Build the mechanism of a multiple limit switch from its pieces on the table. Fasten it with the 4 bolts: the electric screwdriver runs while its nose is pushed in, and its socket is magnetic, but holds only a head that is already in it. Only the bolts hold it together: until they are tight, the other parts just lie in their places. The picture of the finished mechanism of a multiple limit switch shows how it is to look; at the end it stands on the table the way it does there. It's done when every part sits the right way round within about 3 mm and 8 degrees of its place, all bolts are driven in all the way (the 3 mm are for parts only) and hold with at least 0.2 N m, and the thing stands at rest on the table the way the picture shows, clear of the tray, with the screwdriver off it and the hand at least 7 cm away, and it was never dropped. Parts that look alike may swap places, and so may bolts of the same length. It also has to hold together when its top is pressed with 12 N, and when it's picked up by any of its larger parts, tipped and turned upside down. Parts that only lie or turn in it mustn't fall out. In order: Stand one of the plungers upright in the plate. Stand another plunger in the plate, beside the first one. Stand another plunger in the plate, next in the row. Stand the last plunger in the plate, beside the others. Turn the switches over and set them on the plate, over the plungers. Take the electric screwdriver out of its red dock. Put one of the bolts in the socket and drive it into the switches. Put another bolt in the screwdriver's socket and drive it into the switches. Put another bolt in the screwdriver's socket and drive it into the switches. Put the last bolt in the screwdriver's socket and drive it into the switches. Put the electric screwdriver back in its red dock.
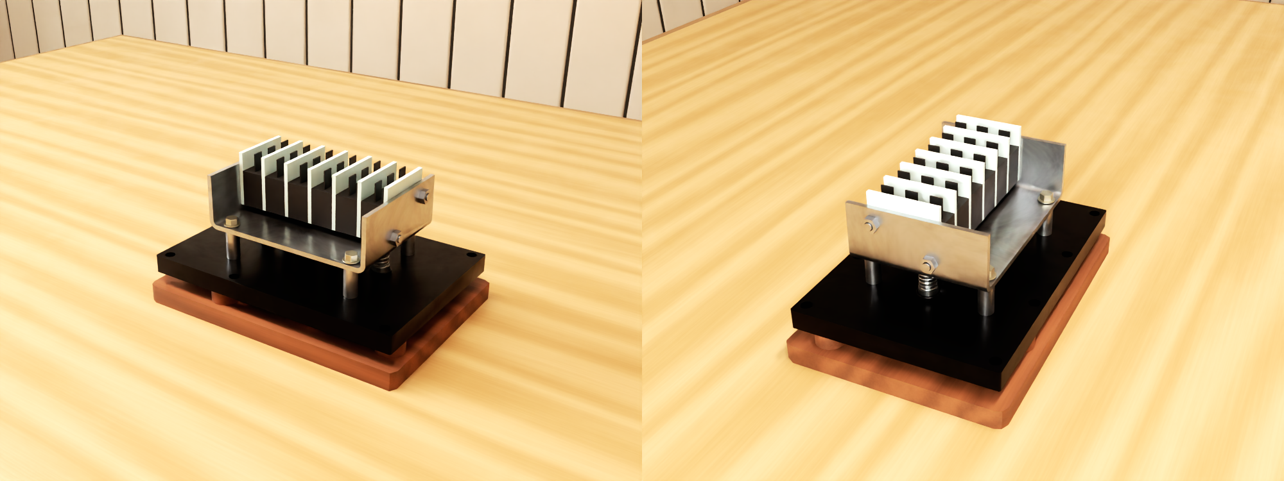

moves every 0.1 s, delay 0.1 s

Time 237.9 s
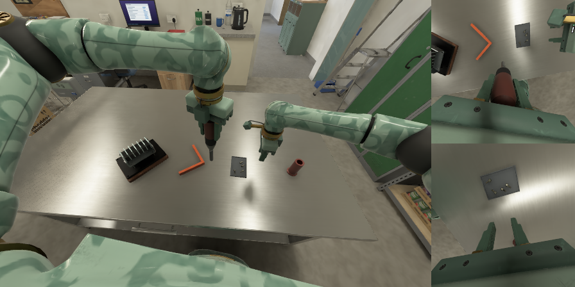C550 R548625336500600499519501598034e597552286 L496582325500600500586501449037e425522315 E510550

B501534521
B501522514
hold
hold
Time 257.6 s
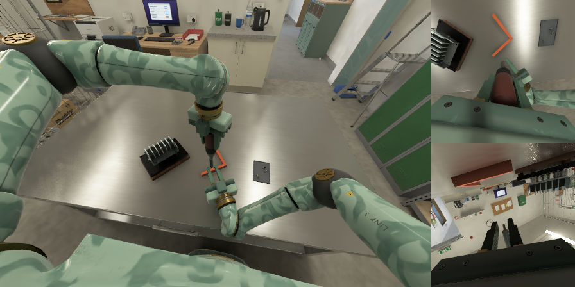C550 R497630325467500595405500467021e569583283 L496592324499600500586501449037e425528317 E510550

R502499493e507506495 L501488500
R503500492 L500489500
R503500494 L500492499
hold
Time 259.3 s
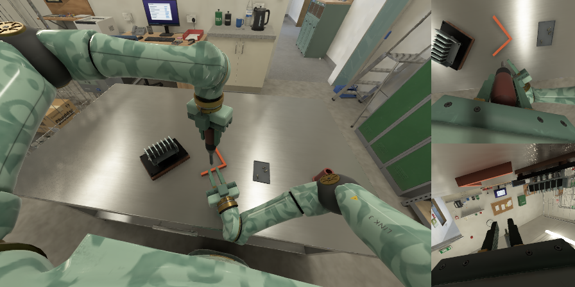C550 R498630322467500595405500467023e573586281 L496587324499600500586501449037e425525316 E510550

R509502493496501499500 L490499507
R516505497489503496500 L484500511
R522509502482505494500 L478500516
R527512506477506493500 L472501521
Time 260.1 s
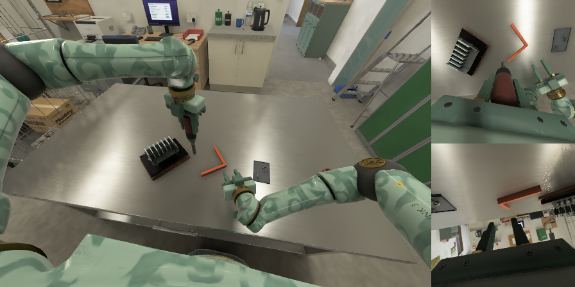C550 R520638323485558580402500482035e590569284 L474589340500600500586500449037e408530312 E510550

R535512504470507495500 L466501526
R535512503470508495500 L467501526
R534511502470508496500 L468501523
R534510502469507497500e506477501 L471501519
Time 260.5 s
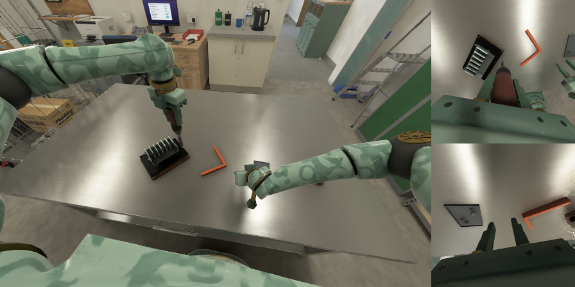C550 R535643324497588548400500493035e594553287 L459590352500600500586500449037e402533309 E510550

R533509502470507498500 L477501515
R529508501474507499500 L485500511
R524506501479505499500 L490499507
R516503500484503500500 L495498503
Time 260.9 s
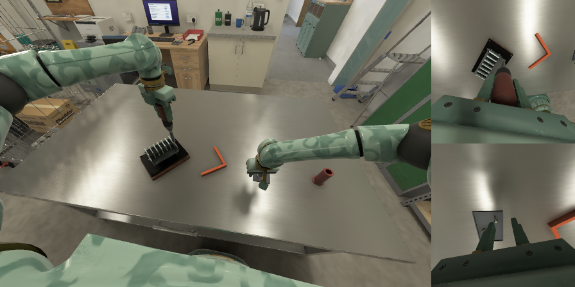C550 R546647325501599514400500501035e595549287 L452591357499600500586501449037e400534308 E510550

R510501499489503500500
hold
R502500499498500500500
hold
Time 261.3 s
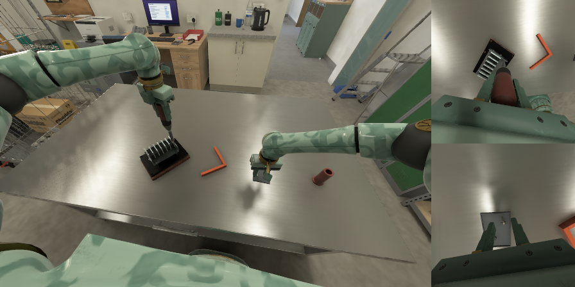C550 R549647325500600501400500504035e594550288 L451591358499600500586501449037e400534308 E510550

hold
hold
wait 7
L500498496
L500497493
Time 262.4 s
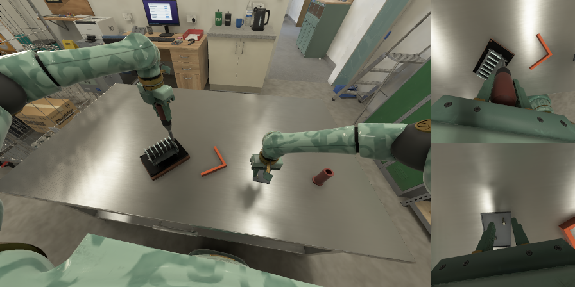C550 R550647325500600500400500504035e594550288 L451591358499600500586501449037e399534307 E510550

L500497492
L501497494
hold
L500498498
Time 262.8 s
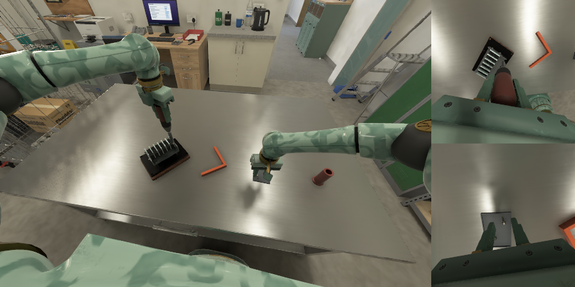C550 R550647325500600500400500504035e594550288 L452591355499600500586501449037e398534307 E510550

hold
hold
hold
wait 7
L500502500
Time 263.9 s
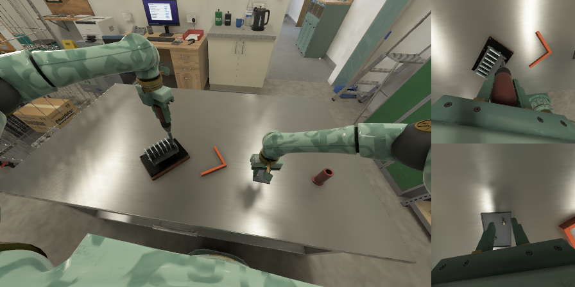C550 R550647325500600500400500504035e594550288 L452591355499600500586501449037e398534307 E510550

L500507500
L500513499
L500517499
L500518499
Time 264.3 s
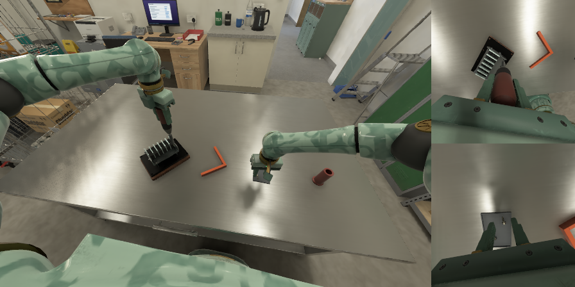C550 R550647325500600500400500504035e594550288 L452595355499600500586501449037e398536307 E510550

L500516499
L500513499
L500509499
L500503499
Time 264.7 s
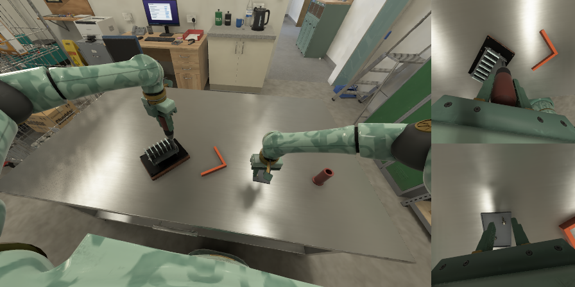C550 R550647325500600500400500504035e594550288 L452603355499600500586501449037e398540307 E510550

hold
L500498499
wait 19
L500499499
L500501499
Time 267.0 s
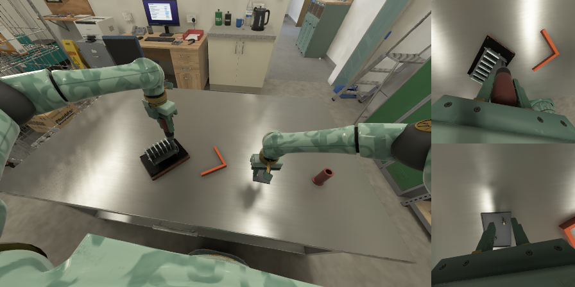C550 R550647325500600500400500504035e594550288 L452604355499600500586501449037e398541307 E510550

hold
hold
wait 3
L500499499
L500501499
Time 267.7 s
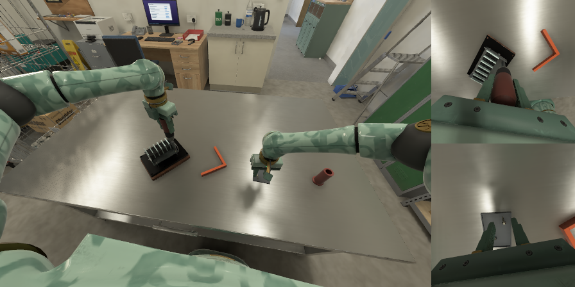C550 R550647325500600500400500504035e594550288 L452605355499600500586501449037e398541307 E510550

L500504499
L500505500
L500504500
L501504499
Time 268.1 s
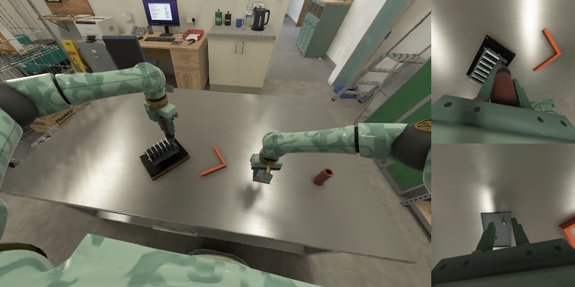C550 R550647325500600500400500504035e594550288 L452607355499600500586501449037e399542307 E510550

L500505499
L500505499
L500504499499499499500
L500504499
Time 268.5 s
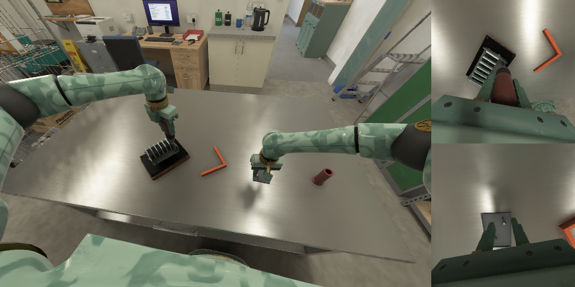C550 R550647325500600500400500504035e594550288 L452608355499600501586501449037e399543307 E510550

hold
hold
hold
hold
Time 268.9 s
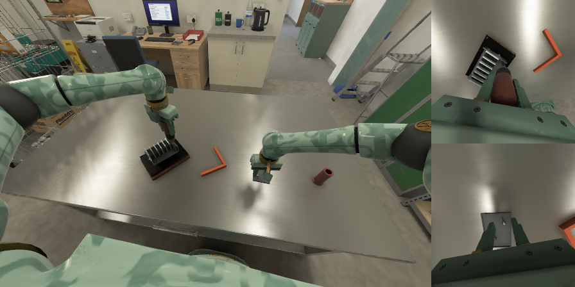C550 R550647325500600500400500504035e594550288 L452608355499600500587501450037e399543307 E510550

hold
Le498511499
L500504499
L500505499
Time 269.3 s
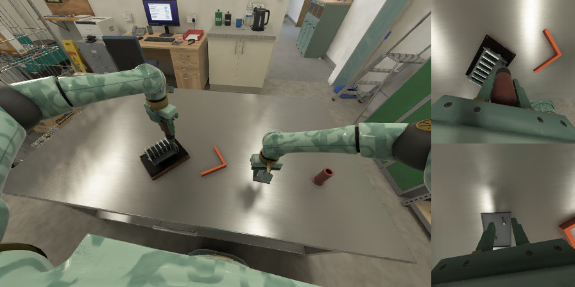C550 R550647325500600500400500504035e594550288 L452608355499600500587501450037e399544307 E510550

hold
hold
R500503500500500500476 L500504499
R500508500500499500500
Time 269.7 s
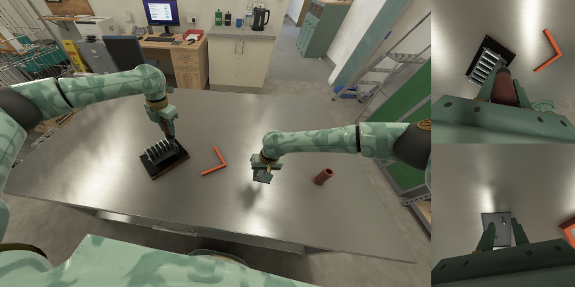C550 R550647325500600500400500504032e595550288 L451608355499600500587501450037e398544307 E510550

R500513499501498500500 L500505499
R501516500501497499500
R501516500
R500511500500499500500
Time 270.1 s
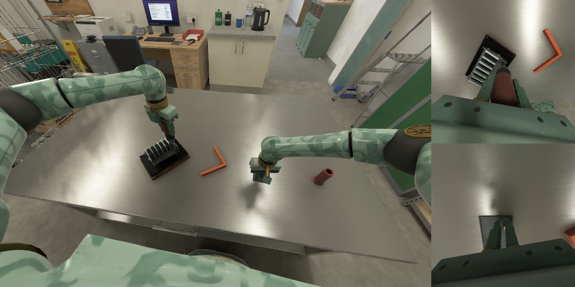C550 R550653325501600501400501501011e593554288 L451608355499600500587501450037e398545307 E510550

R500506500
R500502500 L500504499
L500505499
hold
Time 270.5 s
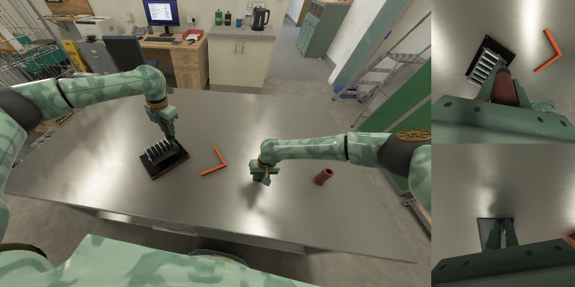C550 R550655325501600501400501500011e592556288 L451608355499600500587501450037e398545307 E510550

R500500500500500500503
R500500500500500500503
R499500500500500500496
hold
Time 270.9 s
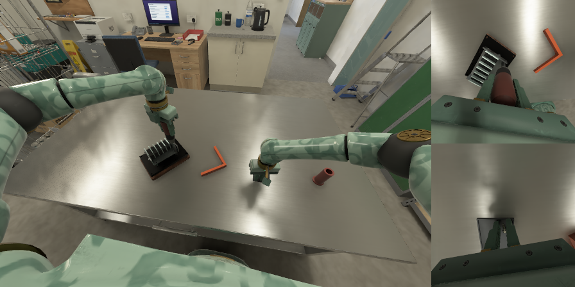C550 R550655325501600501400501500005e592556288 L451608355499600500587501450037e398545307 E510550

R500500501 L500505499
R501499505
R501499506500500500505
hold
